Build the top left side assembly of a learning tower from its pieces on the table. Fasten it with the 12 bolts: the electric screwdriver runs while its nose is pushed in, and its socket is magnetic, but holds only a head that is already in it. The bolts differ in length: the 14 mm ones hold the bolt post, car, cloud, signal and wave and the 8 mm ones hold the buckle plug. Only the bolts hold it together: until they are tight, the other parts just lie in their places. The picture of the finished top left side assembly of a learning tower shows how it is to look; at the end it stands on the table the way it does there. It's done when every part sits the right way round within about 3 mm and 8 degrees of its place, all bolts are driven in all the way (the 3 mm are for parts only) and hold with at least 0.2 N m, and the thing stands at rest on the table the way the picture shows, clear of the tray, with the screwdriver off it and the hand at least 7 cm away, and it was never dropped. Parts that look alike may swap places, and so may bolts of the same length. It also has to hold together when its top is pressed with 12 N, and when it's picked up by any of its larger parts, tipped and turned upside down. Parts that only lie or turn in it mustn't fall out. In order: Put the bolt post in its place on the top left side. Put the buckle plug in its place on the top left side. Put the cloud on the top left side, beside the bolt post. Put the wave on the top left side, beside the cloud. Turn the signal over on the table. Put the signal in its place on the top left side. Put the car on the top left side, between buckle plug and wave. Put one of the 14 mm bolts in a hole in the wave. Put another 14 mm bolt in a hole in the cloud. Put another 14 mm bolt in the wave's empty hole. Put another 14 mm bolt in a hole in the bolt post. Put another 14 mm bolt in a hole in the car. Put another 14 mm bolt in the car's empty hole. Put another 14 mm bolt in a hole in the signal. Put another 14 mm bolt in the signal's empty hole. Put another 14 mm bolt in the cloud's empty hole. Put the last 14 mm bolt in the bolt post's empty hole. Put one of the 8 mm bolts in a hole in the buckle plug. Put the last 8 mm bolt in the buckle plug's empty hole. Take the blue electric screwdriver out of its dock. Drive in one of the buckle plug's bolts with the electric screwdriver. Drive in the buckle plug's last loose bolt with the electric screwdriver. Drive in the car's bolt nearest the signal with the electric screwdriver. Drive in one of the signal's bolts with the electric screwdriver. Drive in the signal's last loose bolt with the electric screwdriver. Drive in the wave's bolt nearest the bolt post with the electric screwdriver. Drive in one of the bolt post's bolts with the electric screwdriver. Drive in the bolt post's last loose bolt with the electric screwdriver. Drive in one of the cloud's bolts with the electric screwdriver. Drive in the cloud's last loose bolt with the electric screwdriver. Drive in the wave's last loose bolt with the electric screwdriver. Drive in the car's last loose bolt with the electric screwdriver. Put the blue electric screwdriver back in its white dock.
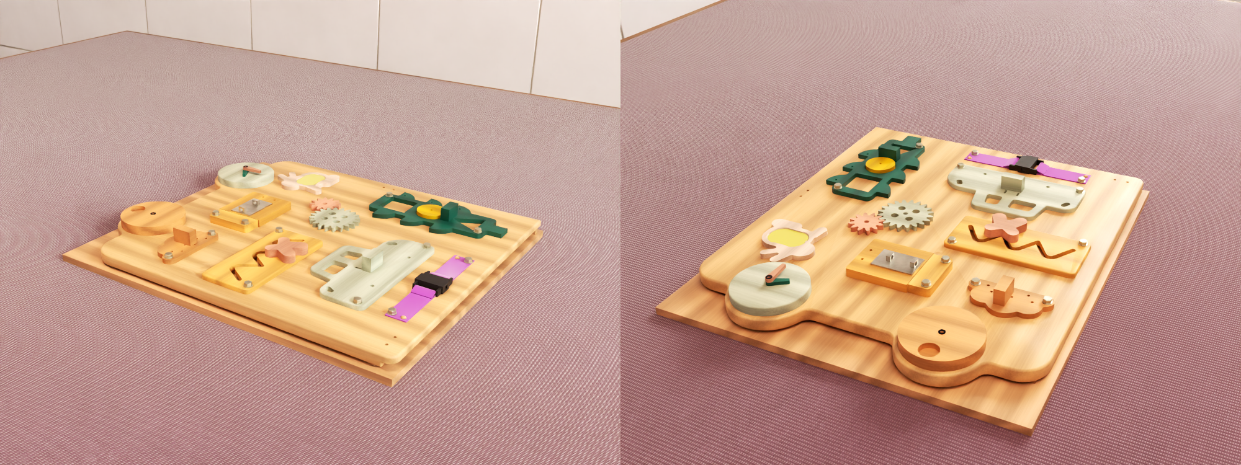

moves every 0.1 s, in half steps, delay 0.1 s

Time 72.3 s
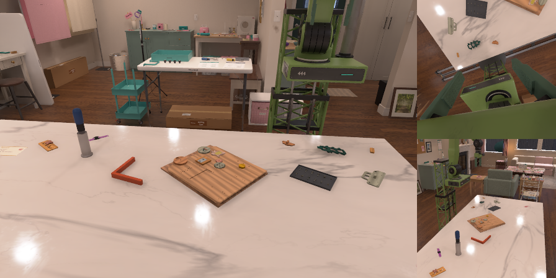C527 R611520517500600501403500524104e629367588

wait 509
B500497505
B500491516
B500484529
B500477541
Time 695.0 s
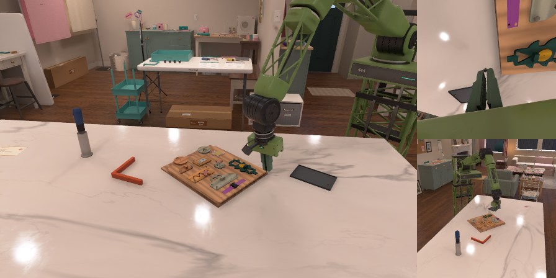C527 R549639453513599500427510568006e595482494

R430530489485502527500
R453530495489502519500
R476524500493500512500
R490514499
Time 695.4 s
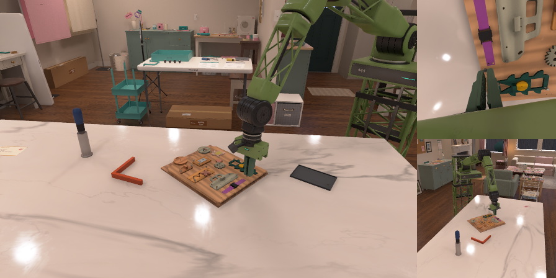C527 R536644451496599490427504568006e592486496

hold
hold
hold
hold
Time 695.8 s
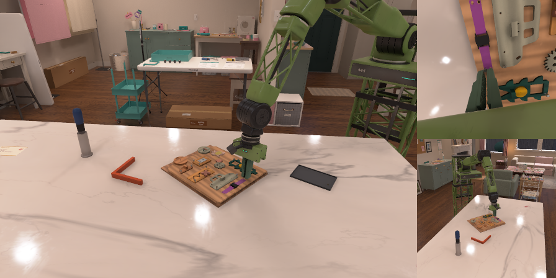C527 R535646451494599489426503568006e592487496

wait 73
R500502500
R503504501
R503506501
R503508501
hold
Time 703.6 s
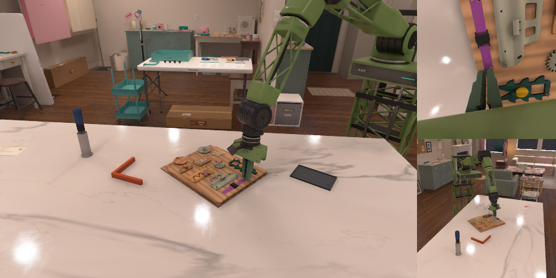C527 R535646451494599489426503568006e591488495

R500504500
R500504500
R500506500
R500504500
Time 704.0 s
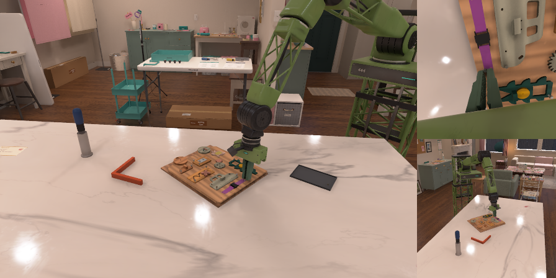C527 R535648451494599489426503568006e591489495

R500504500
R500504500
R500506500
hold
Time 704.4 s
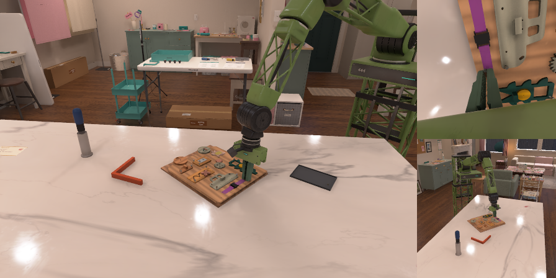C527 R535648451494599489426503568006e591489495

hold
hold
R500504500
hold
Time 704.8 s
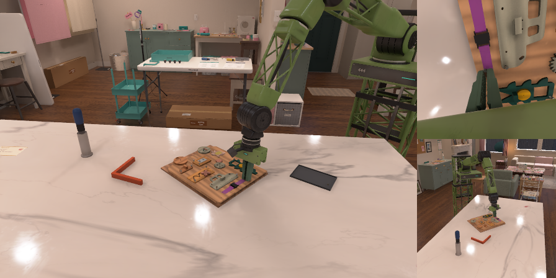C527 R535648451494599489426503568006e591489495

hold
hold
hold
hold
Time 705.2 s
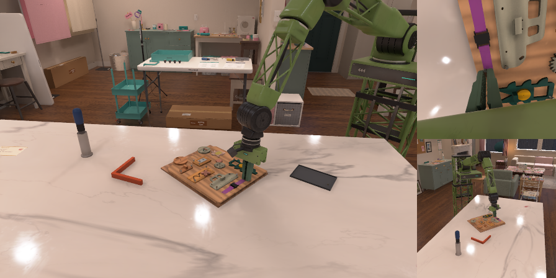C527 R535648451494599489426503568006e591489495

hold
hold
hold
hold
hold
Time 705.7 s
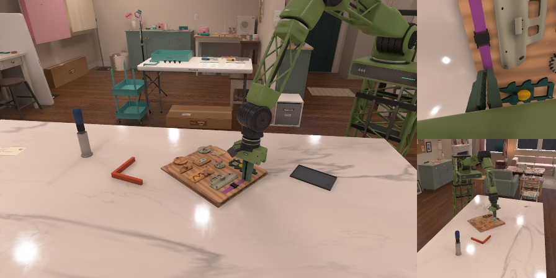C527 R535648451494599489426503568006e591489495

hold
hold
hold
hold
hold
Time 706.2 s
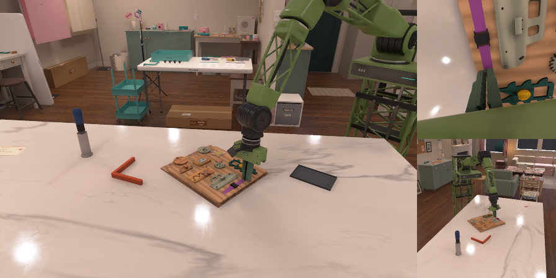C527 R535648451494599489426503568006e591489495

hold
hold
hold
hold
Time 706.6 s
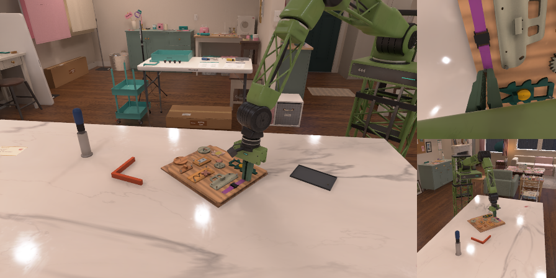C527 R535648451494599489426503568006e591489495

hold
hold
hold
hold
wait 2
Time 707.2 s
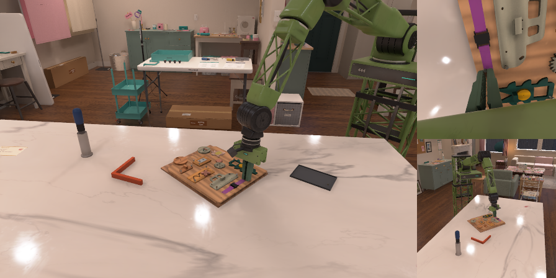C527 R535648451494599489426503568006e591489495

hold
hold
hold
hold
hold
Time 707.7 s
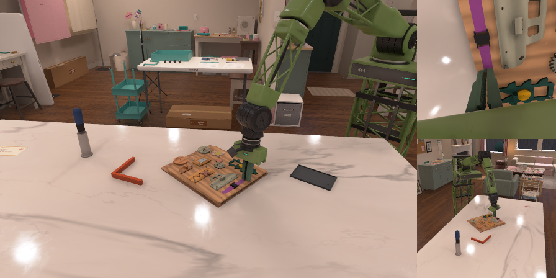C527 R535648451494599489426503568006e591489495

hold
hold
hold
hold
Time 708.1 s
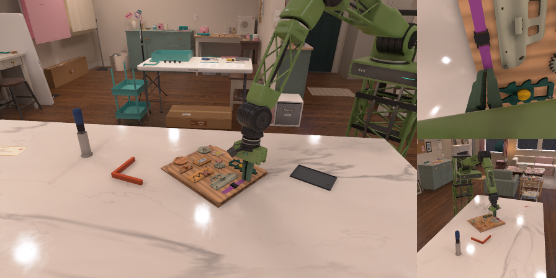C527 R535648451494599489426503568006e591489495

hold
hold
hold
hold
hold
